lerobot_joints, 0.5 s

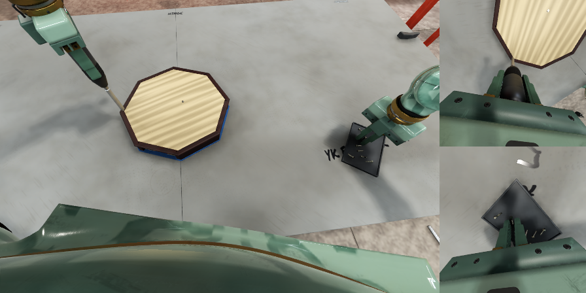R joints 90 67 -98 102 106 -86 -65, 477 -374 15, 0 0 -100, -80 -60 0, 9. L joints 122 67 -104 113 -118 111 -40, 463 338 197, 0 0 -100, -75 -66 0, 36. Torso joints 236. Base. Camera 172 8 488, 43 6 -90, 14 -99 0
{"right_j1.pos": 89.5, "right_j2.pos": 66.9, "right_j3.pos": -97.6, "right_j4.pos": 102.2, "right_j5.pos": 105.6, "right_j6.pos": -85.8, "right_j7.pos": -64.9, "right_grip.pos": 8, "left_j1.pos": 122.0, "left_j2.pos": 67.3, "left_j3.pos": -103.9, "left_j4.pos": 112.8, "left_j5.pos": -117.7, "left_j6.pos": 111.1, "left_j7.pos": -40.3, "left_grip.pos": 33, "t1.pos": 236.0, "forward.pos": 0.0, "left.pos": 0.0, "turn_left.pos": 0.0}

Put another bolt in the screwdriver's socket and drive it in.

{"right_j1.pos": 89.4, "right_j2.pos": 66.7, "right_j3.pos": -97.6, "right_j4.pos": 101.9, "right_j5.pos": 105.5, "right_j6.pos": -85.7, "right_j7.pos": -65.0, "right_grip.pos": 9, "left_j1.pos": 121.5, "left_j2.pos": 67.2, "left_j3.pos": -104.0, "left_j4.pos": 112.6, "left_j5.pos": -117.8, "left_j6.pos": 110.7, "left_j7.pos": -40.2, "left_grip.pos": 13, "t1.pos": 235.6, "forward.pos": 0.0, "left.pos": -0.3, "turn_left.pos": 0.0}
